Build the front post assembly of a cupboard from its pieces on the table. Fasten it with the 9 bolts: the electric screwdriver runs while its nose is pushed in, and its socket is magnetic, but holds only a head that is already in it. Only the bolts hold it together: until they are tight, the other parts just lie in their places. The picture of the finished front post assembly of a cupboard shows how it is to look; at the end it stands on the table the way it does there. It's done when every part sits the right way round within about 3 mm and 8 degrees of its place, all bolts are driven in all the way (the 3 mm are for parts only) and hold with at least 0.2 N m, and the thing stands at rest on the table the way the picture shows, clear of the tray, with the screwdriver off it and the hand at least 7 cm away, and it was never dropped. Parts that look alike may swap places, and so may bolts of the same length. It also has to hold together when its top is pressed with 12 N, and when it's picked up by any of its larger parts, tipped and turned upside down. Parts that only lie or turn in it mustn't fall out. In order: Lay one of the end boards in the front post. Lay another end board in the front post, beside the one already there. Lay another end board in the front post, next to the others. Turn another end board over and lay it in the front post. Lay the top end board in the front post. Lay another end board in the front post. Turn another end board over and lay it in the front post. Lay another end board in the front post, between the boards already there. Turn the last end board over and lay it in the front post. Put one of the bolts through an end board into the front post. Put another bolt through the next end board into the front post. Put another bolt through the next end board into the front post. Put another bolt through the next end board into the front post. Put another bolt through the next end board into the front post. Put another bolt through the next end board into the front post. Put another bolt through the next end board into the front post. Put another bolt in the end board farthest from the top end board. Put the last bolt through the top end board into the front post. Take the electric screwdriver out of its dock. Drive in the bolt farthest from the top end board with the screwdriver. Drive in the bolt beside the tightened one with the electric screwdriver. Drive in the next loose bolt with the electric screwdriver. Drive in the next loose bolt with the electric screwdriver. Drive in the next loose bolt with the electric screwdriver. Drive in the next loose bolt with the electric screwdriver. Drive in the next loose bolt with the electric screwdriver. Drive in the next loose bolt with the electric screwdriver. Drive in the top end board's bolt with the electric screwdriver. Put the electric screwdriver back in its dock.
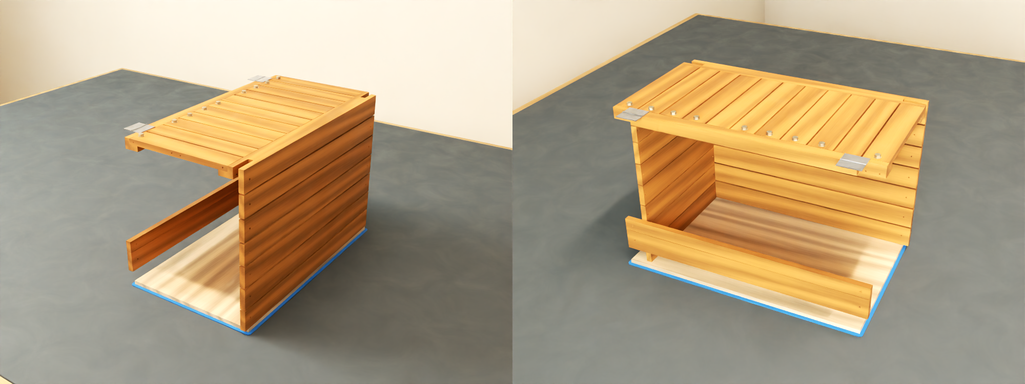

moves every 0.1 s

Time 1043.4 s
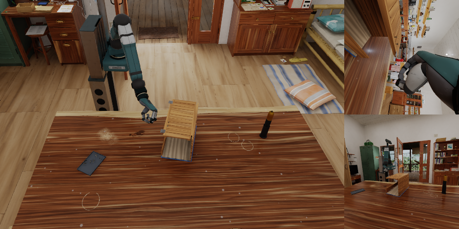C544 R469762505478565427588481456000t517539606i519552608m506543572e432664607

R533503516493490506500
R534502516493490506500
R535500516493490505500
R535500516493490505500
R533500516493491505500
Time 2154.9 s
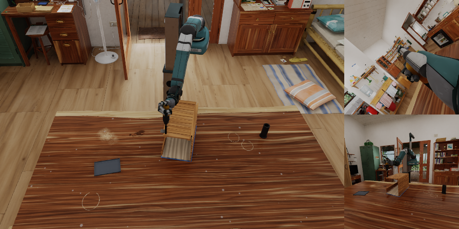C544 R500722478539493408408493461000t569593579i521534572m505530563e523679606

hold
R499505500
R499506500
hold
R500506500
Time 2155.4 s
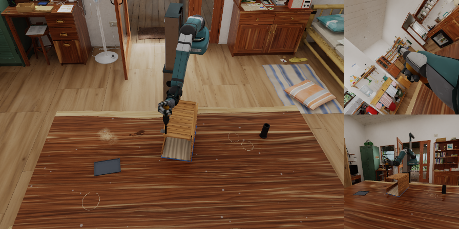C544 R500722478539493408408493461000t569593579i521534572m505530563e523679606

hold
hold
hold
R499505501
hold
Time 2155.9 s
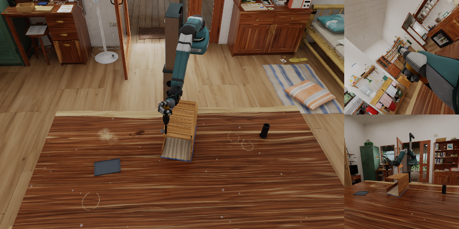C544 R500722478539493408408493461000t569593579i521534572m505530563e523679606

hold
R499506500
hold
hold
hold
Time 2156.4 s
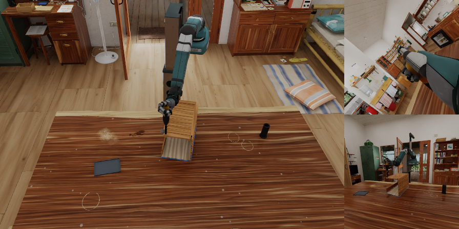C544 R500723478539493408408493461000t569593579i521534572m505530563e523680606

hold
hold
hold
hold
Ri501502492
